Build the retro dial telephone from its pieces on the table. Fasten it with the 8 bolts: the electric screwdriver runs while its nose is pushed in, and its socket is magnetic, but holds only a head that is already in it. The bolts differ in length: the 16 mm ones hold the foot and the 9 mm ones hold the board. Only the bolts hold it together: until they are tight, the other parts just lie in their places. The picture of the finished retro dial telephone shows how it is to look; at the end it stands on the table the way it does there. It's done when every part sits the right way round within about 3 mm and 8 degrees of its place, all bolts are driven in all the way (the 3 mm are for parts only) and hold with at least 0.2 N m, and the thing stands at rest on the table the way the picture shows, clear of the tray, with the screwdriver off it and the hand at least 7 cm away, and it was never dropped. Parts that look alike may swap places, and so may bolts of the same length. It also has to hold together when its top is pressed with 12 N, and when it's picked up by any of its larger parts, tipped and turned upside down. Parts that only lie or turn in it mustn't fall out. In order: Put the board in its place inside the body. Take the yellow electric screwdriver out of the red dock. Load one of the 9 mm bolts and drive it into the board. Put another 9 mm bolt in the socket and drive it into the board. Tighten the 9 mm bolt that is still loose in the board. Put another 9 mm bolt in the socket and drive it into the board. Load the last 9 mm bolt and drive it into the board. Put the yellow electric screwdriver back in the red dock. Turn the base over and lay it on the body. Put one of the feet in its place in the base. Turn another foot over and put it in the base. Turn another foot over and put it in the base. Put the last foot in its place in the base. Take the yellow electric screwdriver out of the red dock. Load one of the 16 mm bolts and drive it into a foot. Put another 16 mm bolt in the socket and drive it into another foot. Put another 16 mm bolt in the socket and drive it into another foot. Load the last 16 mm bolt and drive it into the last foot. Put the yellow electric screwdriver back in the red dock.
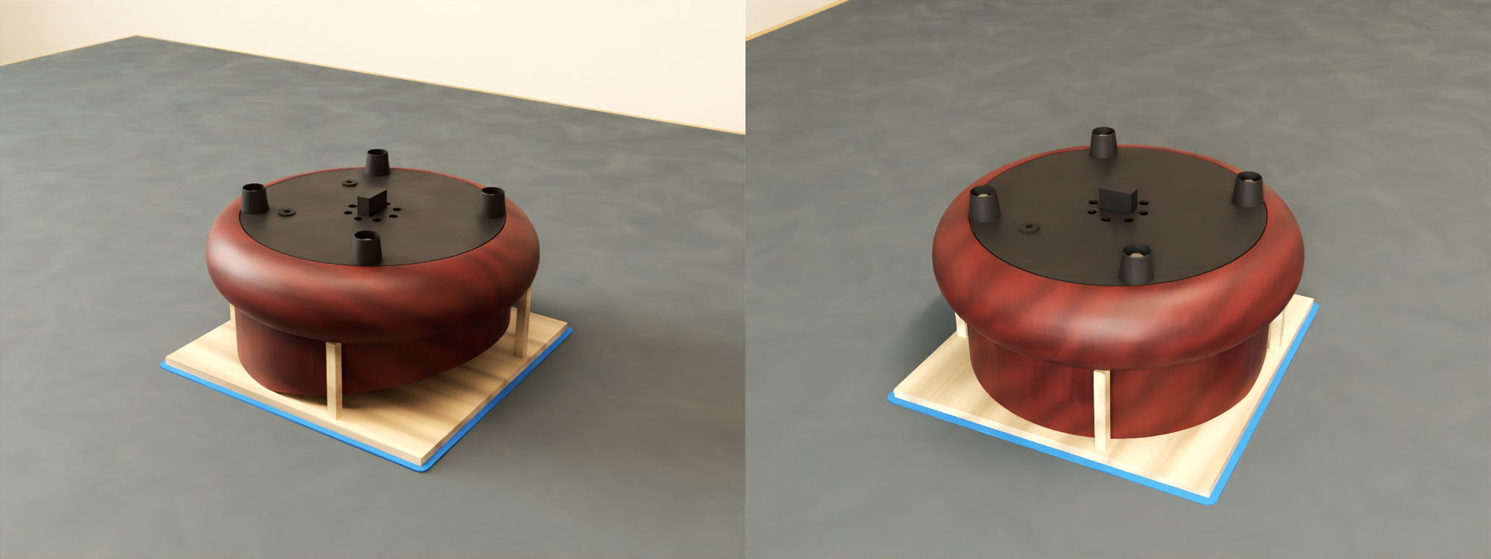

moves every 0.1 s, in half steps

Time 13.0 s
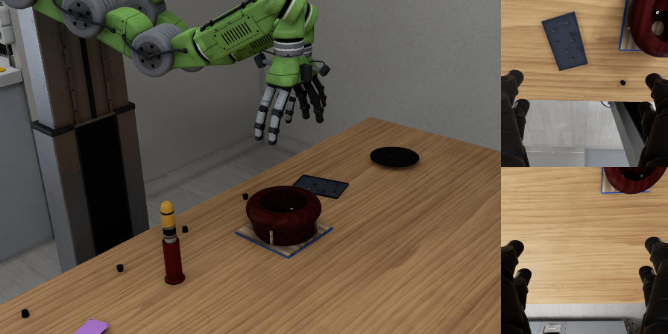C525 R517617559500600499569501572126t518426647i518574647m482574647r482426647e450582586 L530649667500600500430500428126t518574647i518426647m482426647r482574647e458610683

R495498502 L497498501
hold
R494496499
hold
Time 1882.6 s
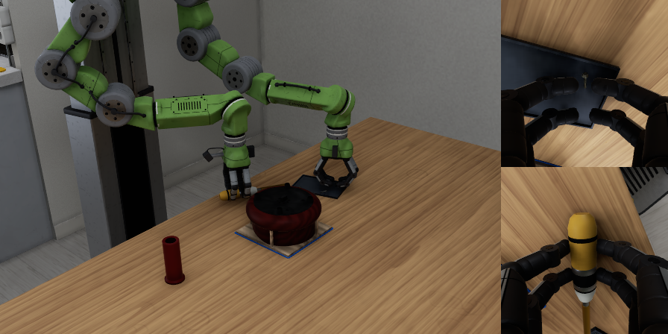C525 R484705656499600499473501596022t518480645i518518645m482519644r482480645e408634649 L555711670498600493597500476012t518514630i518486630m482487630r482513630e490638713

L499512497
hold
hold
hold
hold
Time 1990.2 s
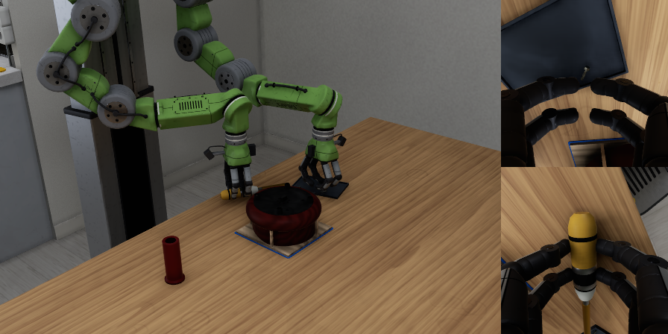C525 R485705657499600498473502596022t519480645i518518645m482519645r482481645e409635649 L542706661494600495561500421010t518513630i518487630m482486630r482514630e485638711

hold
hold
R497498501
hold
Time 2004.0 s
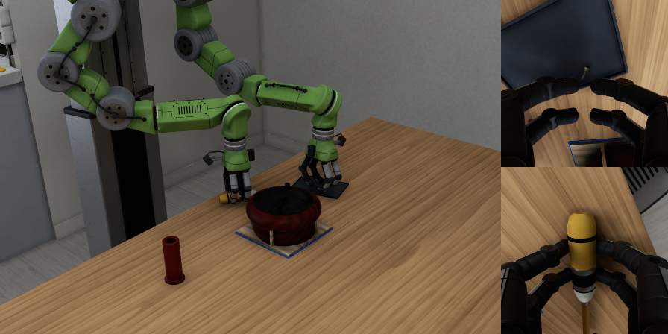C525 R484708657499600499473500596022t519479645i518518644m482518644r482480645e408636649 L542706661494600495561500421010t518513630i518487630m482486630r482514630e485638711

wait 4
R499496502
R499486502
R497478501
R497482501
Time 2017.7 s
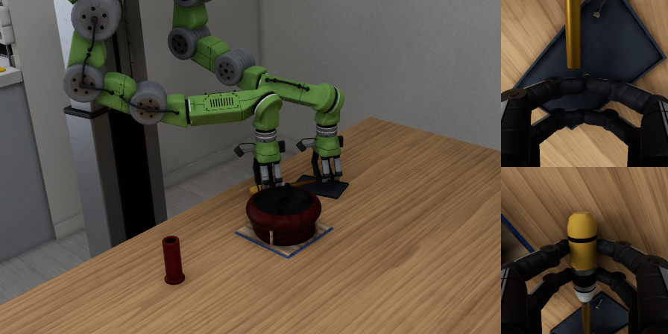C525 R506704660500600499473501596022t519480645i518518644m482518645r482480645e429634652 L549709674500600500474500596000t518507630i518494630m482495629r482506629e484632715

hold
hold
L498498499
Li500512493
hold
hold
hold
Li500512492
hold
hold
hold
hold
hold
Rm501462478
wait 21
Rm501462478
Rm501462478
Rm501462478
Rm501462478
Rm501462478
Rm501462478
Rm501462478r501540476
Rm501462478r501540476
Rm501462478r501540476
Rm501462478r501540476
Rm501462478r501540476
Rm501462478r501540476
Rm501462478r501540476
Rm501462478r501540476
Rm501462478r501540476
Rm501462478r501540476
Rm501462478r501540476
Rm501462478r501540476
Rm501462478r501540476
Rm501462478r501540476 Li500513492
Rm501462478r501540476
Rm501462478r501540476
Rm501462478r501540476
Rm501462478r501540476
Rm501462478r501540476
Rm501462478r501540476
Rm501462478r501540476
Rm501462478r501540476
Rm501462478r501540476
Rm501462478r501540476
Rm501462478r501540476
Rm501462478r501540476
Rm501462478r501540476
Rm501462478r501540476
Rm501462478r501540476
Rm501462478r501540476
Rm501462478r501540476
Rm501462478r501540476
Rm501462478r501540476
Rm501462478r501540476
Rm501462478r501540476
Rm501462478r501540476
Rm501462478r501540476
Rm501462478r501540476
Rm501462478r501540476 L497496497
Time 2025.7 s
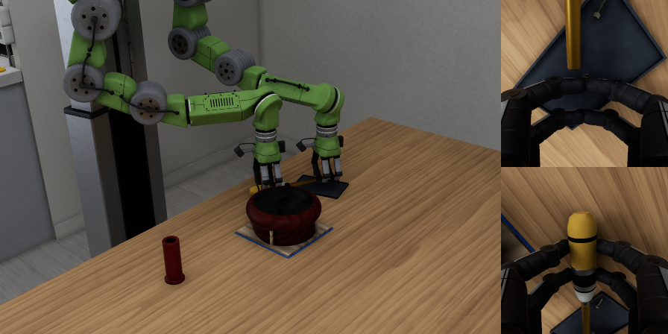C525 R506705660500600499473501596022t519480645i518518644m482518645r482480645e429634652 L549709674500600500474500597000t518507630i518494630m482495629r482506629e484632715

Rm501462478r501540476 L499494493
Rm501462478r501540476 L499492488
Rm501462478r501540476 L499490488
Rm501462478r501540476 L497490492
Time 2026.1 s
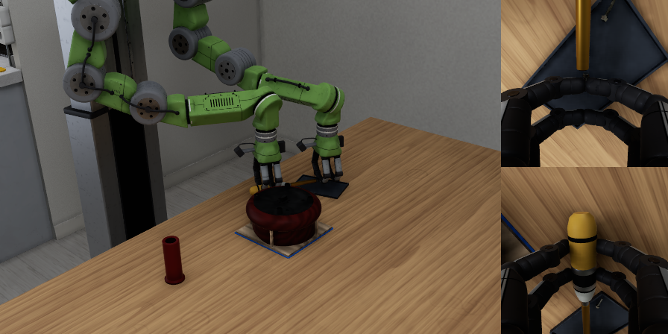C525 R506705660500600499473501596022t519480645i518518644m482518645r482480645e429634652 L549707672500600500474500597000t518507630i518494630m482495629r482506629e485631714

Rm501462478r501540476 L495494496
Rm501462478r501540476
Rm501462478r501540476 L496500498
Rm501462478r501540476 L494500499
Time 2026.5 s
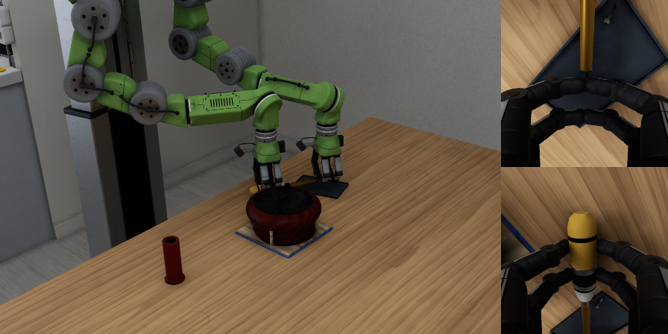C525 R506705660500600499473501596022t519480645i518518644m482518645r482480645e429634652 L548707671500600500474500597000t518507630i518494630m482495629r482506629e485631714

Rm501462478r501540476 L492498499t500492494
Rm501462478r501540476 L492498499
Rm501462478r501540476 L492500499
Rt499527487m501462478r501540476 L490500498
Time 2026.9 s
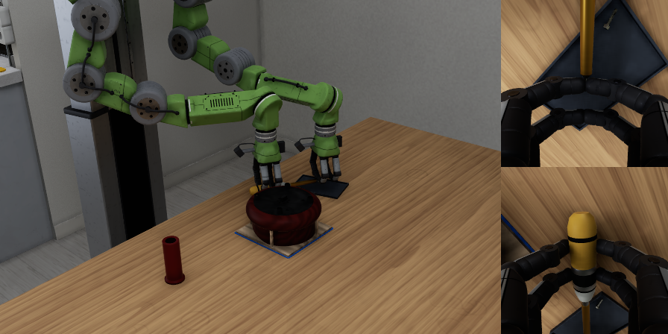C525 R505705660500600499473501596022t519480645i518518644m482518645r482480645e429634652 L547707671500600500474500597000t518507630i518494630m482495629r482506629e484631714

Ri501464480m501462478r501540476 L489498500
Ri501464480m501462478r501540476 L489498500
Rt500527487m501462478r501540476 L488498497
Ri501464480m501462478r501540476 L488500497
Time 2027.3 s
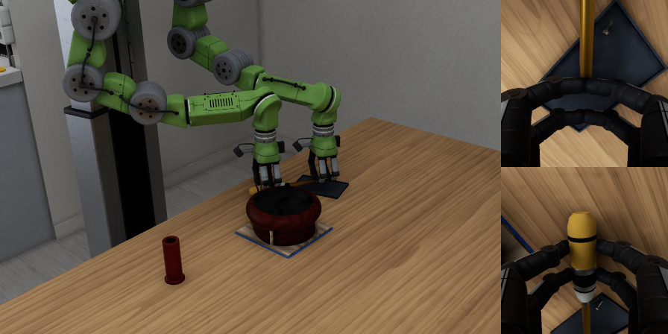C525 R505705660500600499473501596022t518480645i518518644m482518645r482480645e429635652 L546707671500600500474500596000t518507630i518494630m482495629r482506629e483631714

Ri501464480m501462478r501540476 L487500499
Ri501464480m501462478r501540476
Ri501464480m501462478r501540476 L492500499i500512491
Ri501464480m501462478r501540476
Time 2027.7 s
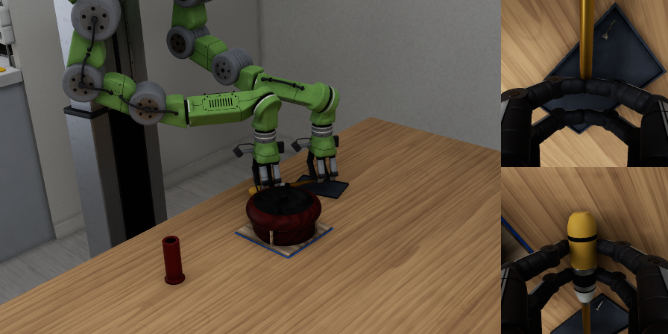C525 R505705660500600499473501596022t518480645i518518644m482518645r482480645e428635652 L545707671500600500474500596000t518507630i518494630m482495629r482506629e482631715

Ri501464480m501462478r501540476 Lt500493495i500511492m500510494r500490494
Ri501464480m501462478r501540476 L496500500t500497498i500505497m500505498r500495498
Ri501464480m501462478r501540476 L499500502t500501500i500500501m500501500r500499500
Ri501464480m501462478r501540476 Li500499500m500499500r500501500
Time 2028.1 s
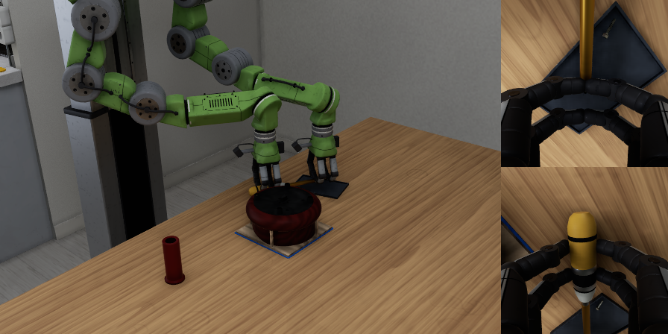C525 R505705660500600499473501596022t518480645i518518644m482518645r482480645e429635652 L546707671500600500474500596000t518507630i518494630m482494630r482506630e483631715

R499496502i501464480m501462478r501540476 Lt500502500i500498500m500498499r500502499
R496496500i501464480m501462478 L496500500t500502500i500497499
R490496498i501464480 Lt500502500
R484496497 Li500498500
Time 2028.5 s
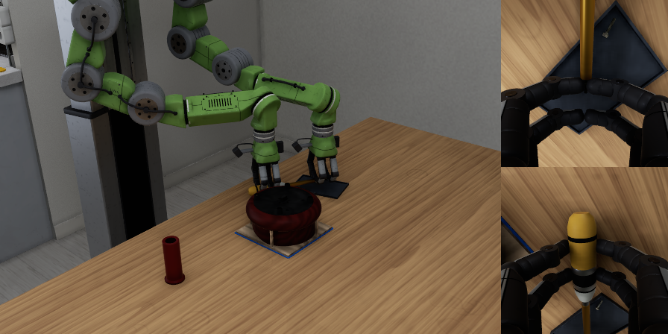C525 R504705660500600499473501596022t518480645i518518644m482518645r482480645e427635651 L545707671500600500474500597002t518509630i518492630m482492629r482508629e483631715

R479498497 Li500498500m500499500r500501500
R482498496 Lm500498501r500501501
R482498496 Lr500502501
R486498496 Lt500500501i500499501m500498502
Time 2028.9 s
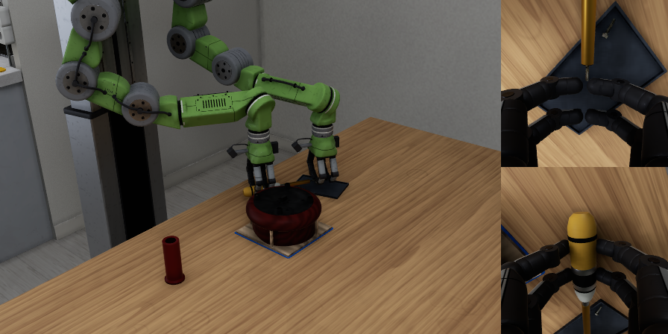C525 R500704659500600499473501596022t518480645i518518644m482518645r482480645e424635651 L545707671500600500474500597004t518510630i518490630m482491629r482509630e483631715

R490500498 Lm500499501r500501501
R494498499
hold
hold
hold
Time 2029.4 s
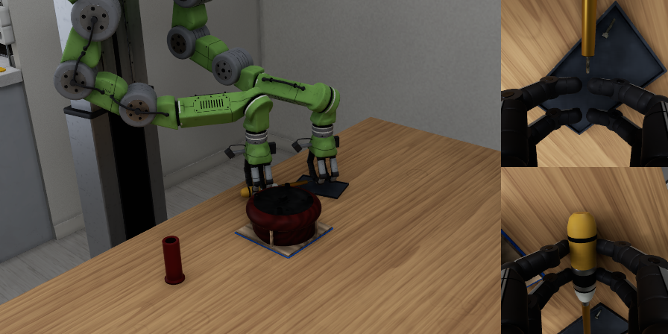C525 R499705659500600499473501596022t518480645i518518644m482518645r482480645e423635651 L545707671500600500474500597004t518510631i518490631m482490630r482510630e483631715

hold
hold
hold
hold
hold
hold
hold
hold
hold
hold
hold
hold
hold
hold
hold
hold
hold
hold
Rm500462477
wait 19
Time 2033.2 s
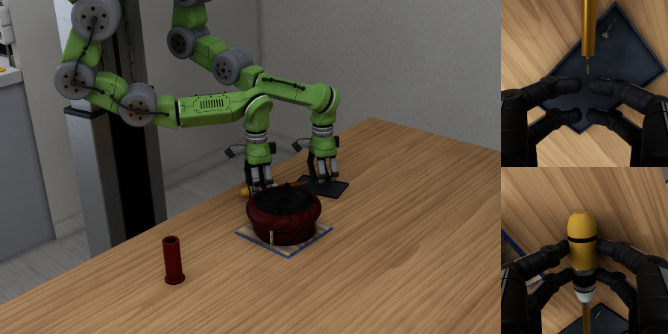C525 R499705659500600499473501596022t518480645i518518644m482518645r482480645e423635651 L545707671500600500474500597004t518510631i518490631m482490630r482510630e483631715

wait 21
Ri499464480
Ri499464480m499462477r499540476
Ri499464480m499462477r499540476
Ri499464480m499462477r499540476
Ri499464480m499462477r499540476
Ri499464480m499462477r499540476
Ri499464480m499462477r499540476
Ri499464480m499462477r499540476
Ri499464480m499462477r499540476
Rt501527487i499464480m499462477r499540476
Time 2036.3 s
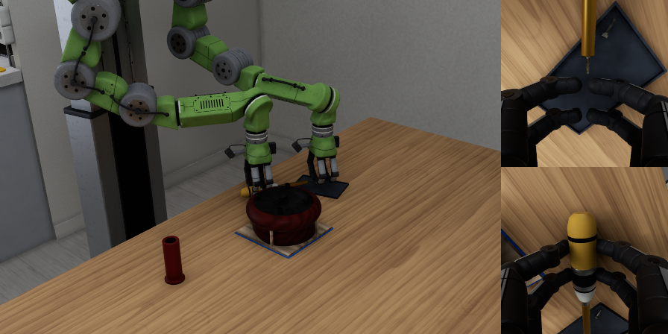C525 R499705659500600499473501596022t518480645i518518644m482518645r482480645e423635651 L545707671500600500474500597004t518510631i518490631m482490630r482510630e483631715

Ri499464480m499462477r499540476
Ri499464480m499462477r499540476
Ri499464480m499462477r499540476
R494494499i499464480m499462477r499540476
R486488496499498497500i499464480m499462477r499540476
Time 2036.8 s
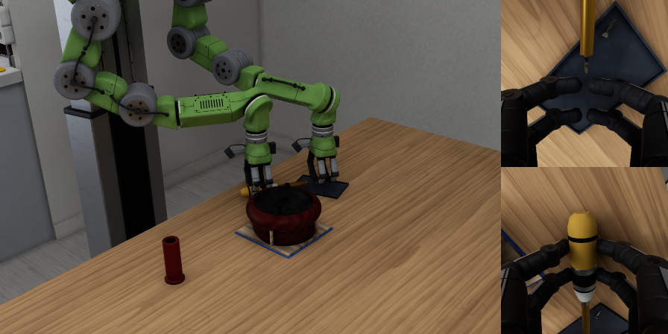C525 R499704658500600499473501596022t519480645i518518644m482518644r482480645e422635651 L545707671500600500474500597004t518510631i518490631m482490630r482510630e483631715

R482480492495494498500i499464480m499462477r499540476
R481474489491490496500i499464480m499462477r499540476
R489464491487484494500i499464480m499462477r499540476
R497460492483480494500i499464480m499462477r499540476
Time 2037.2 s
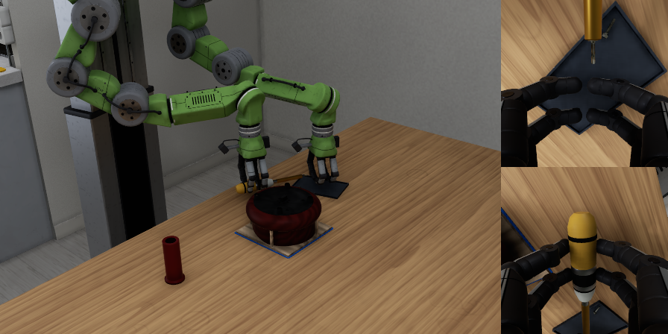C525 R496699656504600493466508594022t519480645i518518644m482518644r482480645e417634651 L545707671500600500474500597004t518510631i518490631m482490630r482510630e483631715

R506456492478476495500i499464480m499462477r499540476
R511456490476474494500i499464480 Lt500501500m500499500r500501500
R514456489476474494500 L498496499t500503500i500498500m500497500r500503500
R515458487476474496500t499526487 L498494499500498500500t500499500i500502500m500501500r500499500
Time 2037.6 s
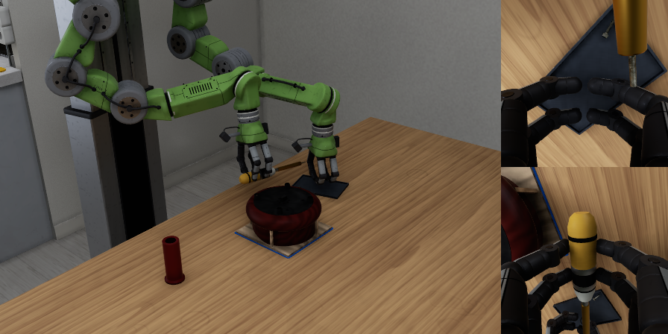C525 R499689653511597477449525583022t519480645i518518644m482518644r482480645e416633651 L545707671500600500474500597006t518511631i518489631m482489630r482511631e483631714

R515458485473474497500 L496492500500492500500t500495500i500505500m500505500r500495500
R515458485473476497500 L492490503500482500500m500505500r500495500
R515458485475476498500 L489488504501466503500t500495500i500505500m500505500r500495500
R515460485474476499500 L486486507501448503500t500499499i500503498m500502499r500498499
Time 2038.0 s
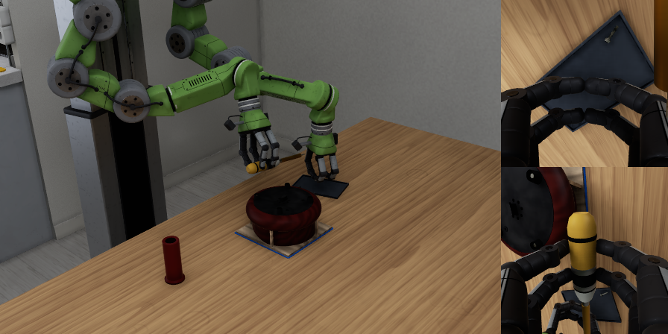C525 R503680649518590461436541565022t518480645i518518644m482518644r482480645e417633653 L544705671499600500460500592000t518506631i518493632m482493631r482507631e482630715

R515462485471476500500 L483492510503434503500t500496497i500508495m500506496r500493496
R515462485471478500500 L480498511504426506500t500493495i500512492m500511493r500489493
R517462486473478501500 L479498508504422506500t500491494i500514491m500513492r500487491
R520464485472478503500 L478498505505420504500
